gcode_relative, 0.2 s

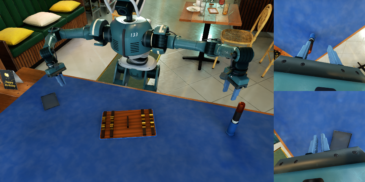R 412 -325 893, 12 32 -94, 94 -34 0, 12. L 393 627 1027, 0 0 -100, -83 -56 0, 54. Base. Camera 1209 459 1663, -72 -26 -64, -32 95 -3

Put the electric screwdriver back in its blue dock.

M2
